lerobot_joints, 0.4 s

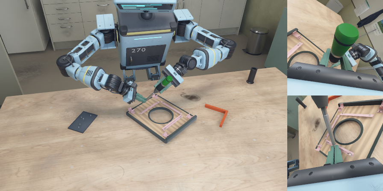R joints 101 49 -81 106 110 -50 155, 498 -90 92, 0 76 -65, 92 -25 -29, 2. L joints 111 37 -84 109 -108 28 -128, 560 -22 205, 38 -82 -42, -59 -56 58, 31. Torso joints 353. Base. Camera 1480 -264 876, -79 14 -60, 18 98 -1
{"right_j1.pos": 100.9, "right_j2.pos": 49.0, "right_j3.pos": -80.7, "right_j4.pos": 105.5, "right_j5.pos": 110.0, "right_j6.pos": -49.7, "right_j7.pos": 154.9, "right_grip.pos": 1, "left_j1.pos": 111.3, "left_j2.pos": 37.4, "left_j3.pos": -83.6, "left_j4.pos": 109.0, "left_j5.pos": -107.9, "left_j6.pos": 28.1, "left_j7.pos": -128.4, "left_grip.pos": 28, "t1.pos": 353.1, "forward.pos": 0.0, "left.pos": 0.0, "turn_left.pos": 0.0}

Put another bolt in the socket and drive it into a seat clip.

{"right_j1.pos": 100.8, "right_j2.pos": 49.0, "right_j3.pos": -80.7, "right_j4.pos": 105.5, "right_j5.pos": 109.9, "right_j6.pos": -49.7, "right_j7.pos": 154.9, "right_grip.pos": 15, "left_j1.pos": 111.3, "left_j2.pos": 37.5, "left_j3.pos": -83.6, "left_j4.pos": 109.1, "left_j5.pos": -108.2, "left_j6.pos": 28.3, "left_j7.pos": -128.2, "left_grip.pos": 0, "t1.pos": 353.2, "forward.pos": 0.0, "left.pos": 0.2, "turn_left.pos": 0.0}
